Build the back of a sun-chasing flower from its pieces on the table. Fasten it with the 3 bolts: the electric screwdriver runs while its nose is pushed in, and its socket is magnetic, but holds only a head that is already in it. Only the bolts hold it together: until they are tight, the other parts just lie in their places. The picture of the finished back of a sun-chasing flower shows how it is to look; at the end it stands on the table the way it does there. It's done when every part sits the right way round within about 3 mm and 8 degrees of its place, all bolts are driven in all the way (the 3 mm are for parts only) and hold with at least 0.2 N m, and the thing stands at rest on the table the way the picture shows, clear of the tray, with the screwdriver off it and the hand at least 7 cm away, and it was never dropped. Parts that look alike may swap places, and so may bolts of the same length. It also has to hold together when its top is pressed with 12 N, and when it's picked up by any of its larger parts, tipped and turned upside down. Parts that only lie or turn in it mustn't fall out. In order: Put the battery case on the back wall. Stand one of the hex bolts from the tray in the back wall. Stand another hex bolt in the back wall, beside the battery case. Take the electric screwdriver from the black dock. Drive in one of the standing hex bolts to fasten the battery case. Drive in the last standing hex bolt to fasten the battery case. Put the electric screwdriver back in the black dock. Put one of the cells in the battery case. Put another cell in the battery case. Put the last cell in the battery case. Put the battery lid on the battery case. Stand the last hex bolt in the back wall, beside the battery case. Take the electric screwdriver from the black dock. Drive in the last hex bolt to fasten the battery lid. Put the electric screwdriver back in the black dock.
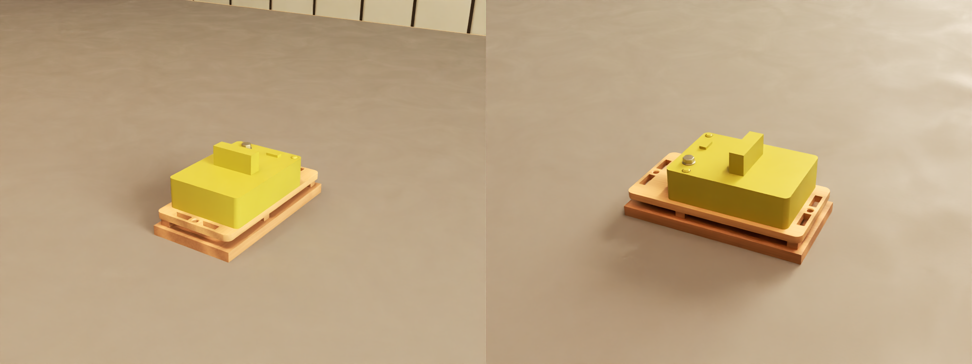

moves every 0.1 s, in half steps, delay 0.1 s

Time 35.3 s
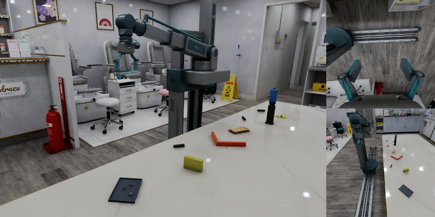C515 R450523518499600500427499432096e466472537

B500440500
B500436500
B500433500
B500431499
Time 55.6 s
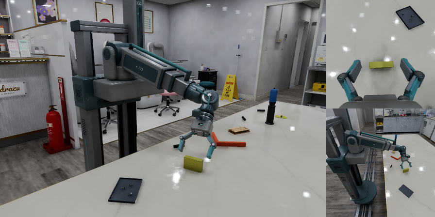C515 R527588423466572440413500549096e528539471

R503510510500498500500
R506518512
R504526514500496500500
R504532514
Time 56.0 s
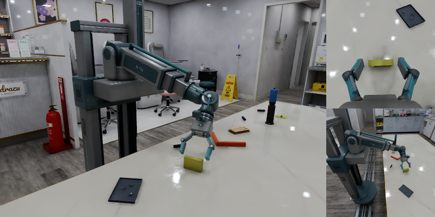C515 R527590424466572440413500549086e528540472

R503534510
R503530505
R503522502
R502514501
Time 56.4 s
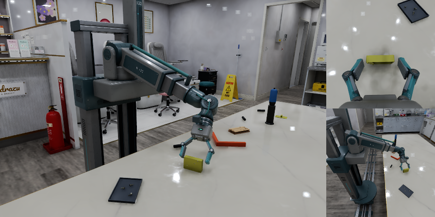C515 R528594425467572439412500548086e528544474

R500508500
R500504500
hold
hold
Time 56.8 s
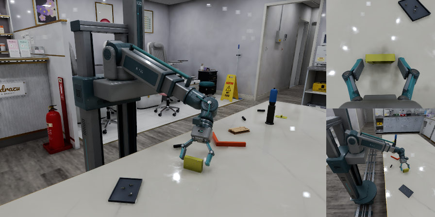C515 R528596426467572439412500548086e528546474

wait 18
R500500500500500500474
hold
hold
hold
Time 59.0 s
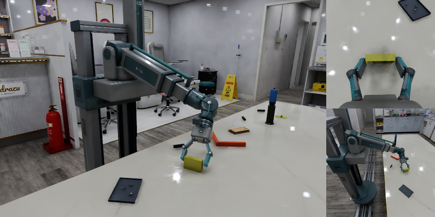C515 R528596426467572439412500548069e528546474

hold
hold
R500500500500500500491
hold
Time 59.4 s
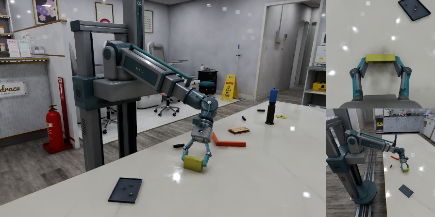C515 R528596426467572439412500548067e528546474

hold
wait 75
R500496500
R500488500
R503474502501500498500
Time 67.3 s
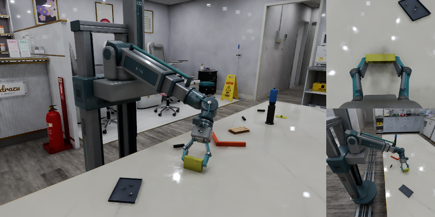C515 R528596426467572439412500548067e528546474

R507460508502498497500
R516454518508494496500
R526454531515490494500
R541462548523486490500
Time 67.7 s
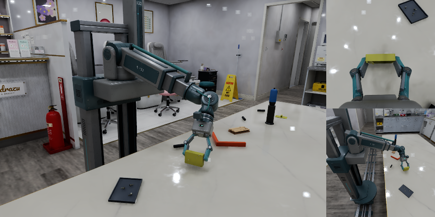C515 R529590427469574440411500546067e528541475

R555472562530482485500
R564482571537478483500
R569488578539476483500
R570492582542474485500
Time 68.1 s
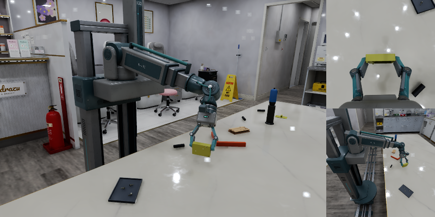C515 R538585436480585451407500538067e529532478

R574494584542474485500
R575496583544476486500
R576496584544476489500
R576496581546476491500
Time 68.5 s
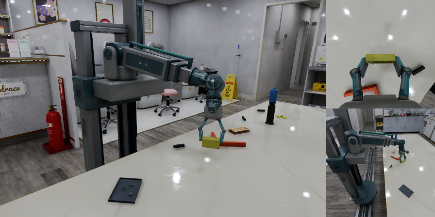C515 R549584449492595469403500525067e532526480

R573496581545474492500
R573496579546474493500
R573496579545474495500
R574494577547476496500
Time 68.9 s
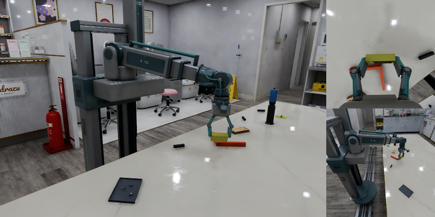C515 R562584463499600494400500509067e541523479

R575494575545476498500
R575494575547476499500
R577496577546476501500
R577498577546476503500
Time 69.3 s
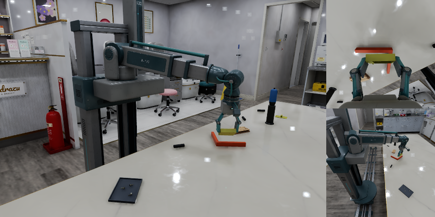C515 R574583475499598518400500496067e552523477

R577498577546476503500
R579500578546476506500
R579500578546476506500
R579500578545474508500
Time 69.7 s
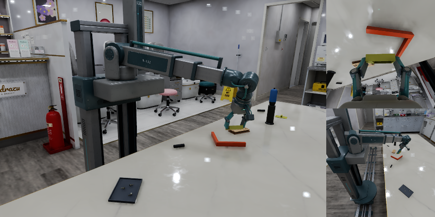C515 R584583485494592538401500485067e564525475

R580500576544476509500
R579500574543476511500
R576502568540478511500
R565504560534480512500
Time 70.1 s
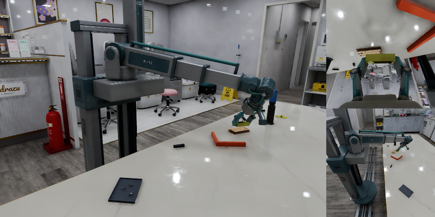C515 R597583497483581557404500472067e581531475

R551508548528484510500
R535508533519490508500
R521510519512494504500
R511508509
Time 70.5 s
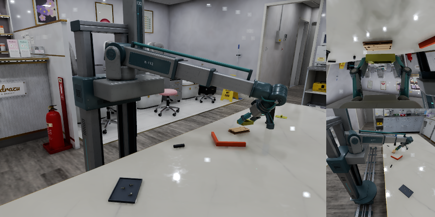C515 R605584505474570566407500463067e597539476

R505508504
hold
R500504500
hold
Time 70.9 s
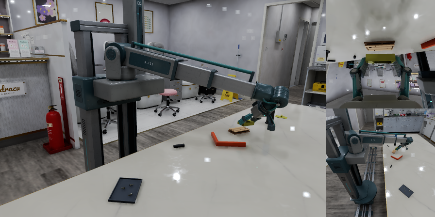C515 R606585505473569567407500463067e598540476

hold
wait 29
R498500503
R495502509
R491508518
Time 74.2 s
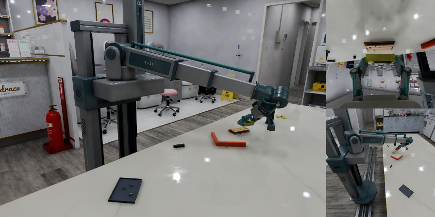C515 R606585505473569567407500463067e598540476

R486514527
R483522535500498500500
R479528539
R482530539
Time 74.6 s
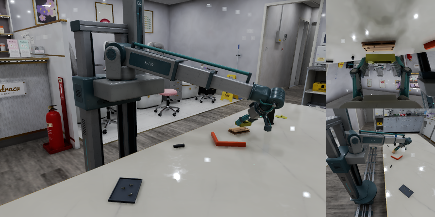C515 R603588510473569567407500462067e595543481

R484528533501498498500
R488524524
R493520515
R497516508
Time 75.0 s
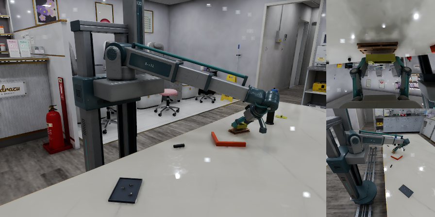C515 R601593515473569567408501462067e593546485

hold
R500506500
hold
hold
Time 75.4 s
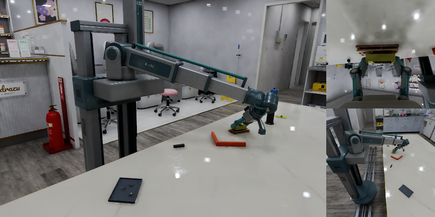C515 R601594515473569567408501462067e593547485

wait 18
R500502500
R499504502
R497506500
R499506502
R500506500
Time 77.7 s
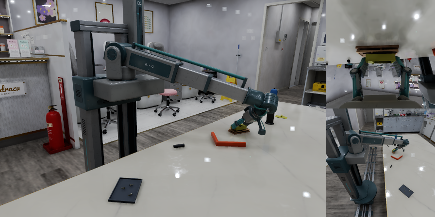C515 R601594515473569567408501461067e593548485

R501506498
R501508498
hold
R500500500500500500500
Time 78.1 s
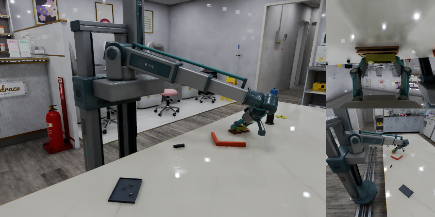C515 R601595515473569567408501461067e593549485

R500500500497500500500
hold
hold
hold
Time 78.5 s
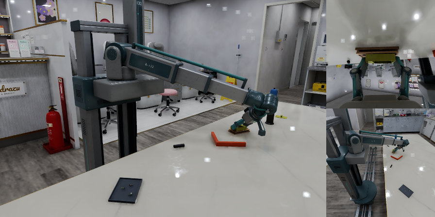C515 R601595515473569567408501461067e593548485

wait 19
R501498498
R501500498
R501502498
R500504500
R500506500
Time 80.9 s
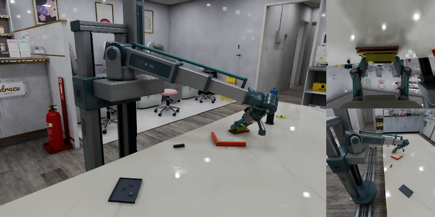C515 R601595515473569567408501461067e593548485

R500506500
R498508499
R500506500
R500508500
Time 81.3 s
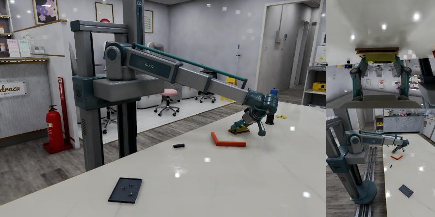C515 R601596515473569567408501461067e593549485

R500500500
hold
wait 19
R500500500500500500514
hold
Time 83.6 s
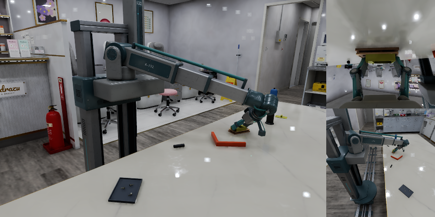C515 R601596515473569567408501461067e593549485

hold
hold
hold
hold
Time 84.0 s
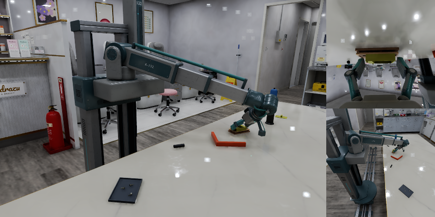C515 R601596515473569567408501461081e593549485

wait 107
R500492500
R498484499
R495468496
R489456488497500500489
R474450474
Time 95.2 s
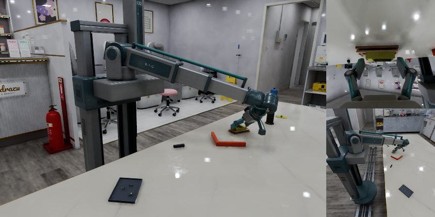C515 R601594515473569567408501461081e593547485

R457454458496500499500
R433466439496500499500
R415478424494500498500
R405490414494500498500
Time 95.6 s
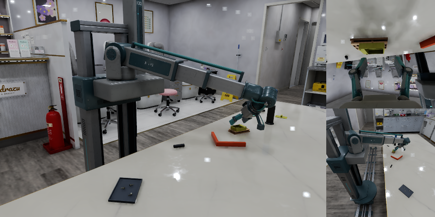C515 R595587509473571565408500461070e587540481

R400496407492500497500
R397498405492500497500
R395498404491500498500
R396496402491498498500
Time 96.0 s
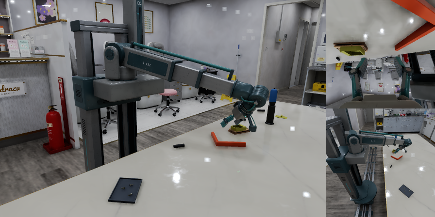C515 R580585496475574563408501462070e572537471

R395494401491498498500
R395496401491498498500
R394498402491500498500
R397498405491500498500
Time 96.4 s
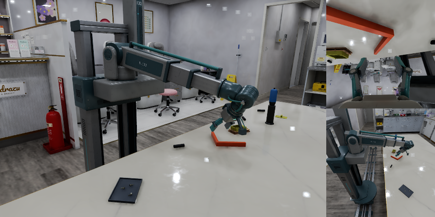C515 R561584478476577559408500461070e553535457

R400498405492500497500
R400500405492498497500
R397500405491498498500
R395500404491498498500
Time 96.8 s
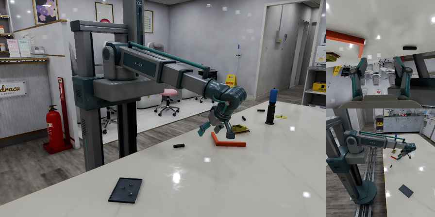C515 R547584465477579557408501462070e542533449

R394500402491500498500
R394500402491500498500
R395502401491500498500
R396502402491498498500
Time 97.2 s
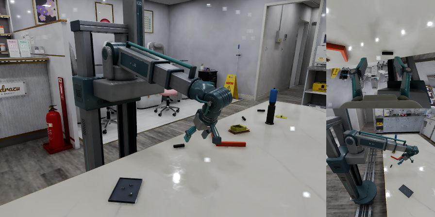C515 R531584450479582553408501462070e527532439

R398504401491498498500
R395504401491498498500
R395502401491500498500
R394500402490500497500
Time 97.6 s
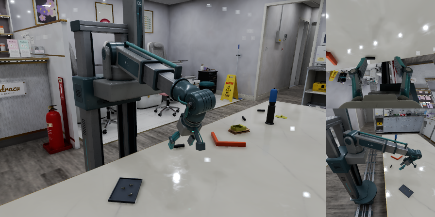C515 R512585433480585549408500461070e509531425

R394496402
R395496404491498498500
R396496402491498498500
R398498403491498498500
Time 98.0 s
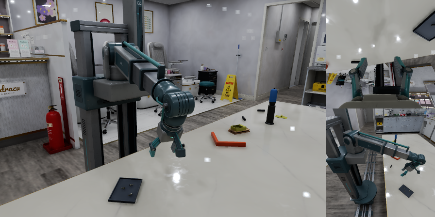C515 R498584420481587546408501462070e498530416

R398500406491500498500
R400500407491500498500
R406502412491500498500
R421504426
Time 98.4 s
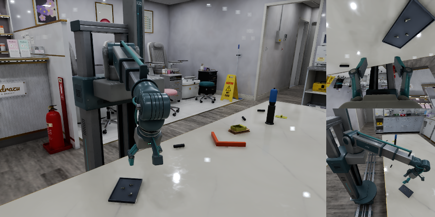C515 R480584403483589542408500461070e481528402

R440508444496500499500
R462508464
R479508478497500500500
R492508491
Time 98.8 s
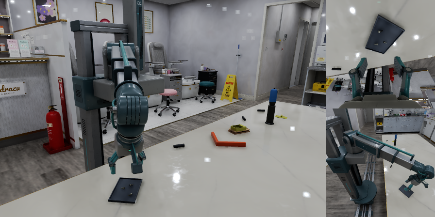C515 R471585395484590540408500461070e475529397

hold
hold
hold
hold
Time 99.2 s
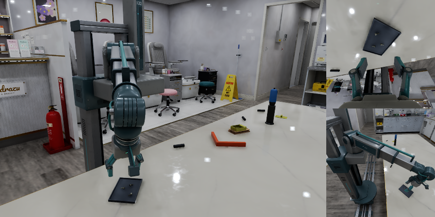C515 R470586394483591539408500461070e474530396

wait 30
R500500500500498500460
R500500497503492500460
R500498497508484503460
R500496497512472507460
R500496497517460511463
